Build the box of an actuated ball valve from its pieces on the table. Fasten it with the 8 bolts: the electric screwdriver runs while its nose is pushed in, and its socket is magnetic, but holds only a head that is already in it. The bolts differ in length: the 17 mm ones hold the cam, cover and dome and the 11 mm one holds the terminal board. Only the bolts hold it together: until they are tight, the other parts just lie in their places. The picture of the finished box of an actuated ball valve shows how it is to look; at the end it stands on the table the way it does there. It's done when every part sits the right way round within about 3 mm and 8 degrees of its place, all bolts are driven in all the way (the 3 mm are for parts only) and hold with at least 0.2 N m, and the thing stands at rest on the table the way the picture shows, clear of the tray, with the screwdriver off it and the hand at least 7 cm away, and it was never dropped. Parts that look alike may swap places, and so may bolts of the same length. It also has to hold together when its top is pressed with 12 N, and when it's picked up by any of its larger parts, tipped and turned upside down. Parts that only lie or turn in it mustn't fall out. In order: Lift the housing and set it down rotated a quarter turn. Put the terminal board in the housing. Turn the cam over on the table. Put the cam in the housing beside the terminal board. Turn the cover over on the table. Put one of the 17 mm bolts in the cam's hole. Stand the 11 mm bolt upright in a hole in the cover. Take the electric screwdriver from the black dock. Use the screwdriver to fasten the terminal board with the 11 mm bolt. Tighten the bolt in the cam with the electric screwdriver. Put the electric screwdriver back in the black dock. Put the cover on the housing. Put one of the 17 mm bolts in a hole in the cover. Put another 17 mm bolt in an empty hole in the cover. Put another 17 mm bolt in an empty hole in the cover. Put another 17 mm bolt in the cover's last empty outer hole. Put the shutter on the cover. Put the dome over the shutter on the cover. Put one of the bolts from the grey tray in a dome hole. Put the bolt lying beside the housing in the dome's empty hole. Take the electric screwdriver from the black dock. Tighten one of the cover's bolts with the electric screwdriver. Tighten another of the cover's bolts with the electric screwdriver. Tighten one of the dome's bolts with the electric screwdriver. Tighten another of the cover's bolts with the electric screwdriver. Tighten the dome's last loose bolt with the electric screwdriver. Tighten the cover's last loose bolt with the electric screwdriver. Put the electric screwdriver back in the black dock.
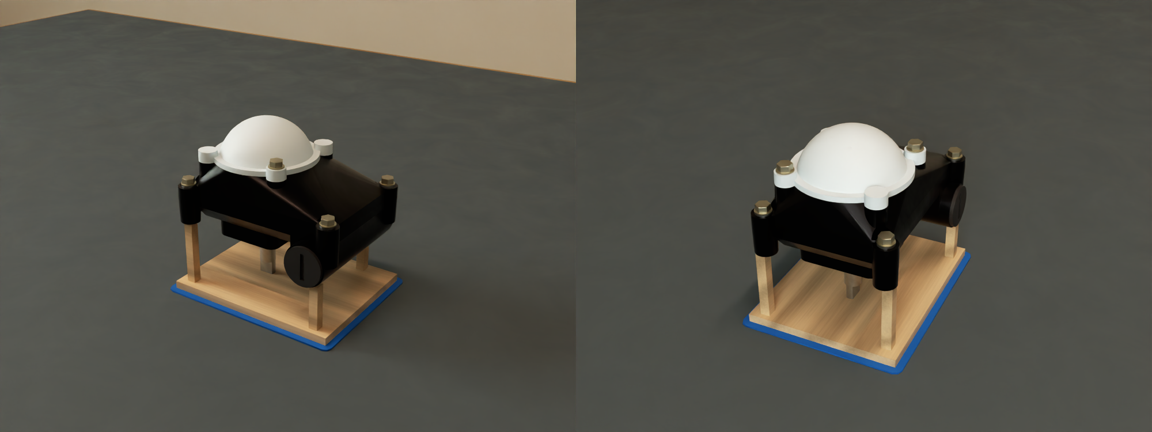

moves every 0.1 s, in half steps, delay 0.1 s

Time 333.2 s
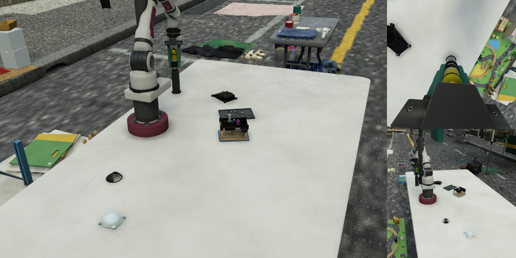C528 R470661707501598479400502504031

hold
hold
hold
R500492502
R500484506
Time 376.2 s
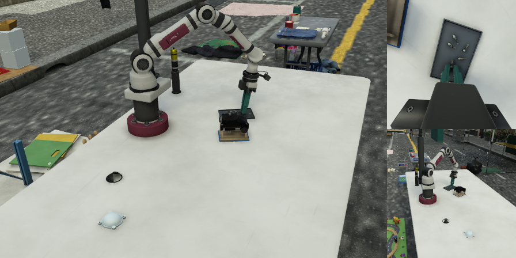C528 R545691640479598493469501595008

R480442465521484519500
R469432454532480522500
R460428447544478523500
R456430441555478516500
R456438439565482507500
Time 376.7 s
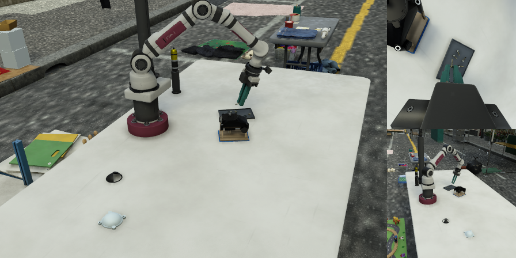C528 R541677632468595507458479589008

R458448439568488493500
R462456439571496479500
R466464438566502465500
R472472440559510452500
R476482442550516442500
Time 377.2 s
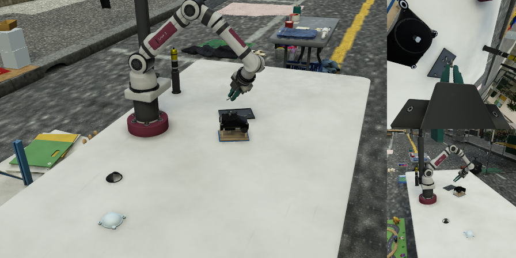C528 R529662615476576561443438555008

R478492441538520435500
R478500439525524430500
R482506437513528427500
R483512435503530430500
R484520437493530436500
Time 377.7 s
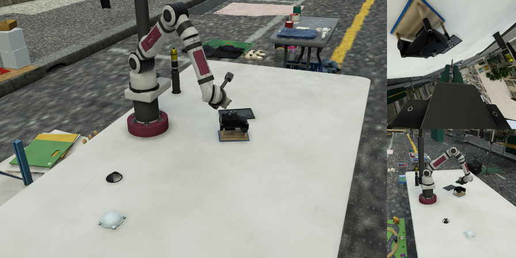C528 R524660601525554581423460550008

R484526445488526447500
R489530459485522461500
R492530474488514477500
R495526488493508488500
R498520496
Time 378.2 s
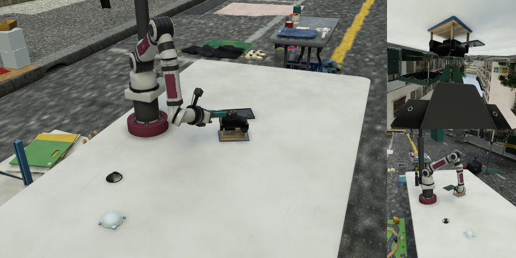C528 R520666587565537566428502569008

R498516500
R498510500
R498504500
hold
hold
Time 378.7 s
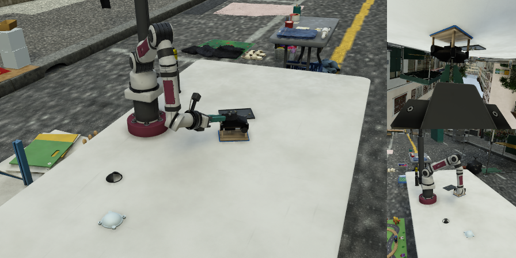C528 R520671586568536564430506571008

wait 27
R500504500
R498506500
hold
R500502500
hold
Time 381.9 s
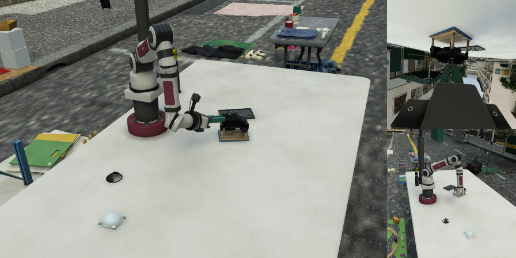C528 R519671586568536564430506571008

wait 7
R500500500498500498500
R500502500
R500504500
R500508500498500500500
R500510500
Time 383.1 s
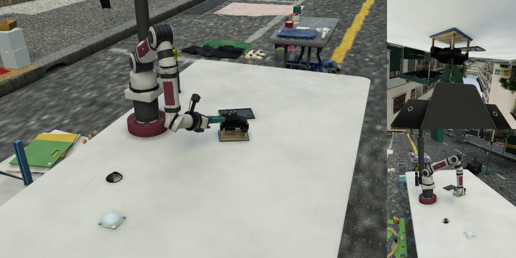C528 R520672586568536564430507571008

R500512500
R500510498
R500506498
R500502500
hold
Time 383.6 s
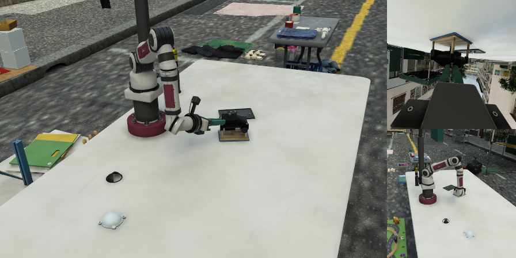C528 R520674586568536564430507571008

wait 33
R500500500500500500514
R500500500500500500503
hold
R498498498
R496496498
R496490494
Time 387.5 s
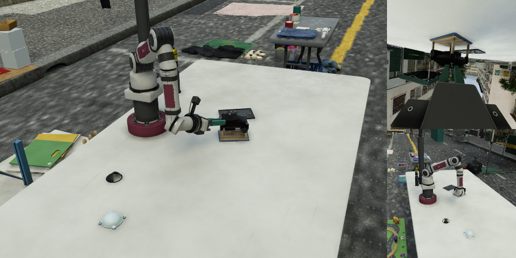C528 R519674586568537564430507571011

R493482492
R494472498494494496500
R494464506487484493500
R499464518479472487500
R504468530471460482500
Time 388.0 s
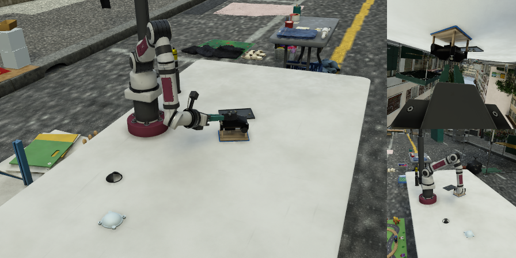C528 R518668585565538565426512567011

R507474540462448477500
R507480546458440471500
R507484548460436469500
R509488545462434467500
R511494545463432464500
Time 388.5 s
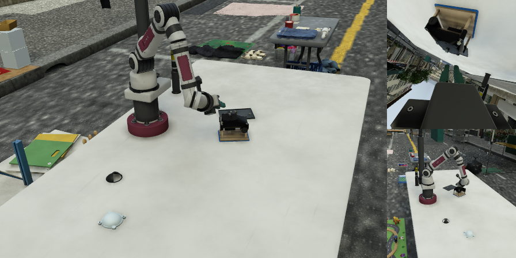C528 R520662594544550575412542524011

R511498545467432464500
R511500541471430464500
R513502539473430464500
R513506539475430462500
R513508539479428461500
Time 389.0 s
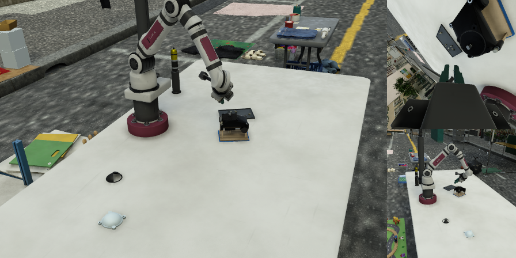C528 R524661606511566574442565451011

R513510537481428463500
R515512537483428463500
R515516537483428463500
R515518537485426463500
R517520535487426463500
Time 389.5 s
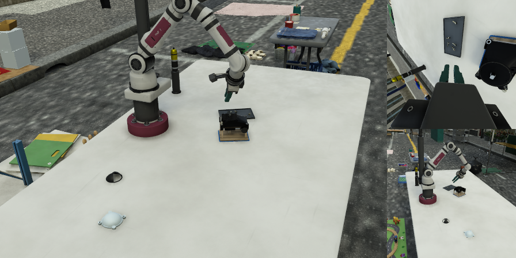C528 R528664617490579561510562422011

R518522535489426463500
R521524537491426465500
R521528539491426465500
R519532539493426464500
R517536539493426464500
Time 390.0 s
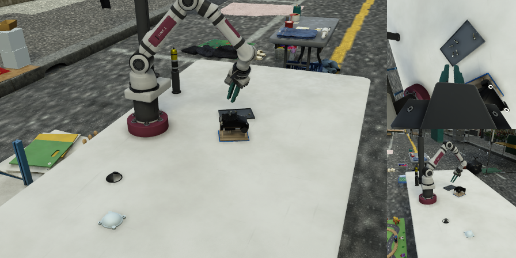C528 R533670627482589542576540448011

R519542539493424464500
R521544541494424466500
R521544539494432470500
R518546535496444474500
R514544525497460480500
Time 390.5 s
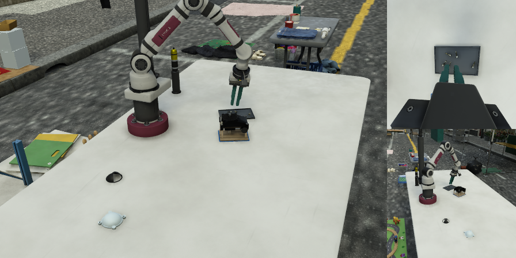C528 R537681638486596524599512509011

R509540517499474486500
R505528510499488492500
R502518502
hold
hold
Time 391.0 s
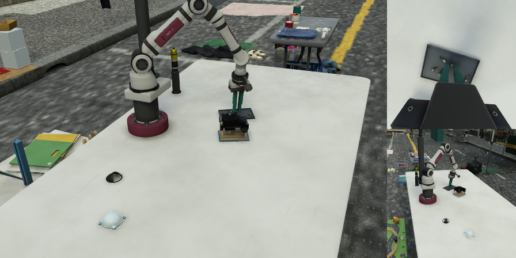C528 R539689643492598520595502531011

R500500500
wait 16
R500502500500498500500
R500504502500496500500
R500506502500494500500
R500510502
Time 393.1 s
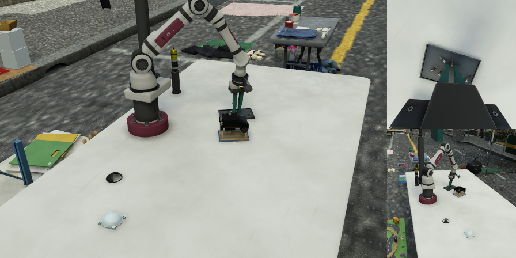C528 R539690643492598520595502532011

R498512502
R498512502
R500510502
hold
R500500500
hold
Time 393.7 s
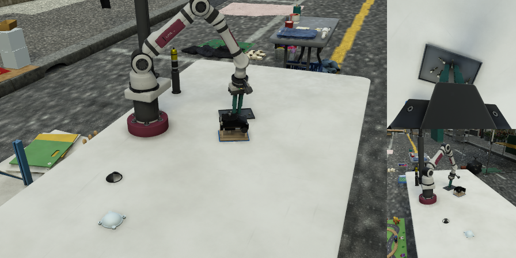C528 R539692643491598520594502534011

hold
hold
hold
hold
R500500500500500500489
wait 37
R500496500
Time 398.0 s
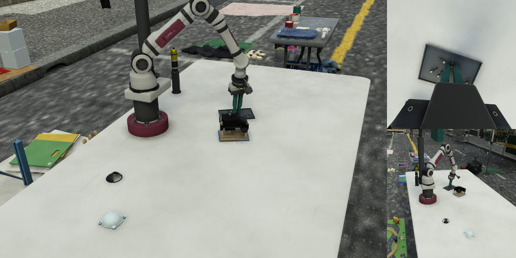C528 R539692643491598520594502534008

R498490500
R496482496498500504500
R491478491495500510500
R485476483485500519500
R476476474476502526500
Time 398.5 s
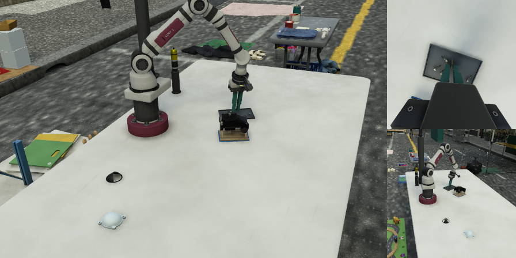C528 R538689642488598518594505533008

R467476458462500529500
R464474446452496529500
R466472438442490526500
R468472438437486518500
R472470438432478505500
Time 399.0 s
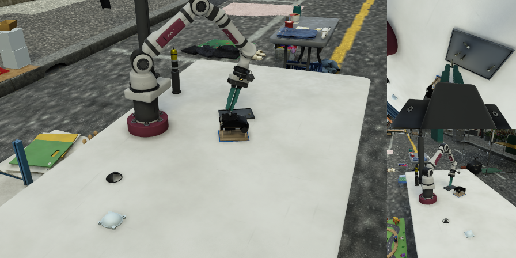C528 R530683631466593485588537528008

R476468438429470495500
R480466437431466483500
R484462439436462472500
R488462445443462462500
R488464451453464453500
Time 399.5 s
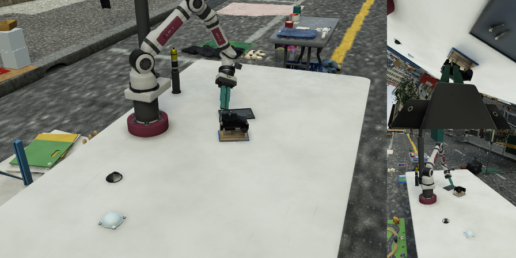C528 R523674613489565425587543525008

R487468457466468448500
R485472465476472450500
R486484473485480457500
R488498479492486467500
R493510484497492480500
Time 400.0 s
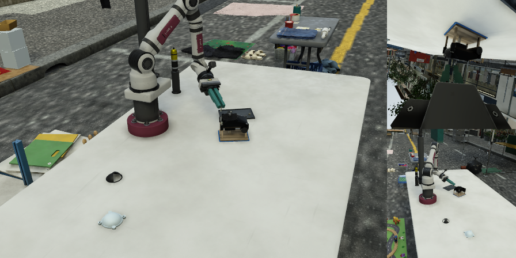C528 R520667603532539414591512539008

R497516492499496492500
R500514498
R500510500502500500500
R498506500
hold
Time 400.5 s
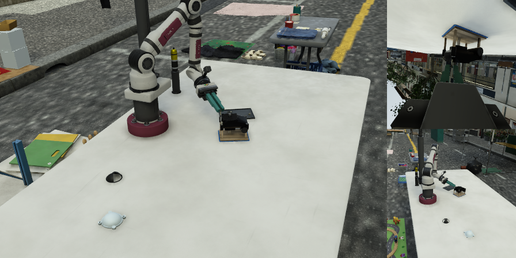C528 R520670601537537415591507542008

hold
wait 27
R502502502
R504504502498500502500
R504504502
hold
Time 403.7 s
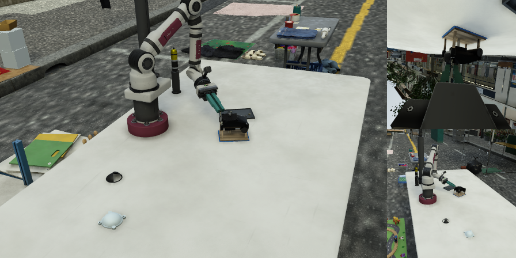C528 R520671601537537415591507542008

hold
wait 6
R500502500500500502500
R500502500500500506500
R500504500500500506500
R500508500
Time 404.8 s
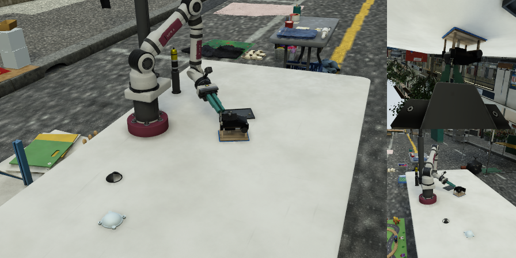C528 R520671602536537414590509542008

R500512500
R502512502
R500510502
hold
hold
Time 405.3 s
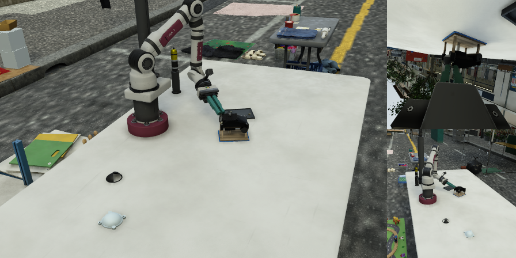C528 R520674602535538414590511542008

hold
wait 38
R500500500500500500514
R500500500500500500503
hold
R500498502
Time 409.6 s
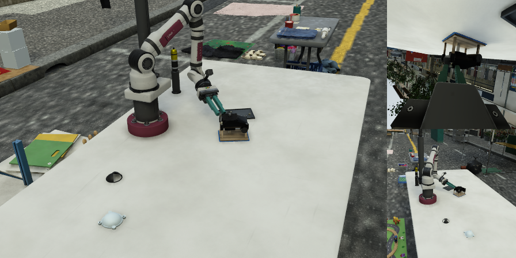C528 R520674602535538414590511542018

R498494504
R496488506
R497480508500500502500
R497478514499502508500
R497480520497504518500
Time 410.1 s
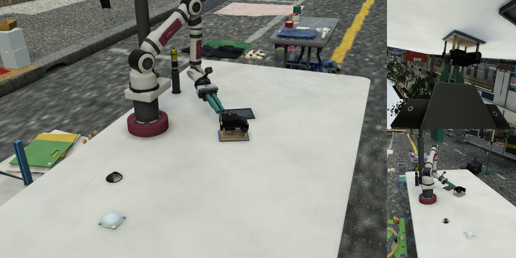C528 R520672603535538415590511542011

R502490526498504532500
R506502530501506546500
R510514531508508558500
R515522535515510565500
R515526539525508566500
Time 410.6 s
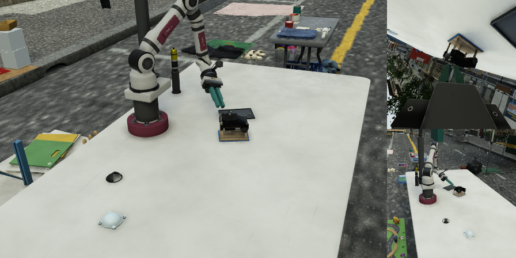C528 R520670610516548414584540538011

R515528541535508566500
R515530547549506563500
R516532557560504558500
R518532563569498545500
R523532567576492533500
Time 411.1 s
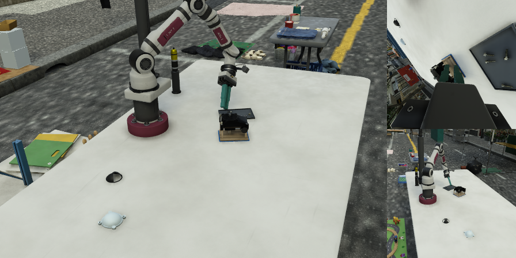C528 R524677623475574437555564554011

R529530568579482516500
R533526566578476502500
R532526556568474491500
R527526542553476484500
R518526529537482485500
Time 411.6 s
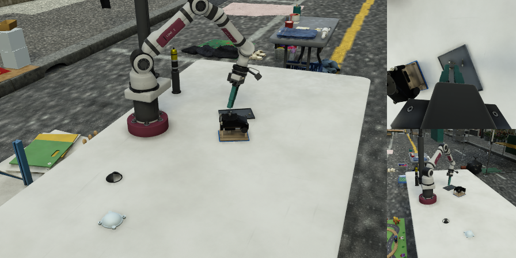C528 R531684638468594485536527589011

R509524517521488488500
R503520508510494493500
R500514502
R498508500
hold
